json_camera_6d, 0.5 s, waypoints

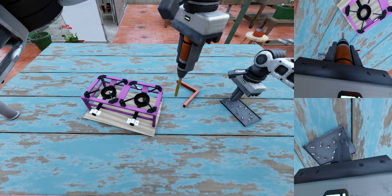R 412 3 567, -5 67 74, -13 -74 66, 2. L 103 -98 325, 1 65 76, -38 -71 60, 34. Base. Head 0 50. Camera 465, 0 -64 -77
{"right": {"position": [0.412, 0.003, 0.567], "rotation": [-0.990, 0.064, -0.125, -0.131, -0.743, 0.656], "gripper": 0.002}, "left": {"position": [0.103, -0.098, 0.325], "rotation": [-0.926, 0.292, -0.239, -0.377, -0.706, 0.599], "gripper": 0.034}, "base": [0.000, 0.000, 0.000], "head": [-0.001, 0.871]}

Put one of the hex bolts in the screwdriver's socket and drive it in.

{"right": {"position": [0.286, 0.011, 0.525], "rotation": [-0.814, -0.236, -0.530, -0.245, -0.688, 0.683], "gripper": 0.000}, "left": {"position": [0.104, -0.095, 0.328], "rotation": [-0.926, 0.290, -0.240, -0.377, -0.712, 0.593], "gripper": 0.024}, "base": [0.000, 0.000, 0.000], "head": [-0.001, 0.871]}
